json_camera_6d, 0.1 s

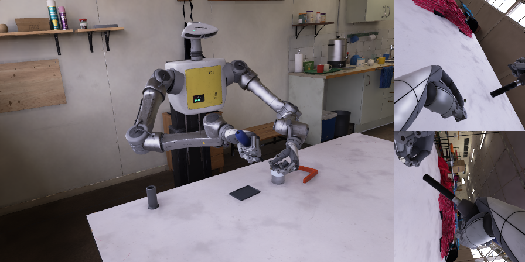R 191 108 1021, 11 79 -60, 89 -35 -30, 0, tips 23 64 115, 22 42 72, 6 41 72, -10 35 69. L 295 150 1183, -86 49 -11, -40 -55 73, 0, tips 19 -45 122, 20 -57 123, 7 -48 68, -11 -46 60. Base. Camera 1427, -7 -95 -29
{"right": {"position": [0.191, 0.108, 1.021], "rotation": [0.448, 0.505, 0.738, 0.888, -0.349, -0.300], "gripper": 0.000, "thumb": [0.023, 0.064, 0.115], "index": [0.022, 0.042, 0.072], "middle": [0.006, 0.041, 0.072], "ring": [-0.010, 0.035, 0.069]}, "left": {"position": [0.295, 0.150, 1.183], "rotation": [-0.299, -0.672, -0.678, -0.404, -0.554, 0.728], "gripper": 0.000, "thumb": [0.019, -0.045, 0.122], "index": [0.020, -0.057, 0.123], "middle": [0.007, -0.048, 0.068], "ring": [-0.011, -0.046, 0.060]}, "base": [0.000, 0.000, 0.000]}

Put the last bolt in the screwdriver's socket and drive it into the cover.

{"right": {"position": [0.205, 0.114, 1.030], "rotation": [0.464, 0.486, 0.741, 0.878, -0.364, -0.311], "gripper": 0.000, "thumb": [0.024, 0.071, 0.111], "index": [0.022, 0.047, 0.062], "middle": [0.006, 0.049, 0.061], "ring": [-0.012, 0.047, 0.059]}, "left": {"position": [0.295, 0.150, 1.183], "rotation": [-0.300, -0.672, -0.678, -0.404, -0.554, 0.728], "gripper": 0.000, "thumb": [0.020, -0.053, 0.118], "index": [0.021, -0.051, 0.120], "middle": [0.007, -0.048, 0.068], "ring": [-0.011, -0.045, 0.061]}, "base": [0.000, 0.000, 0.000]}
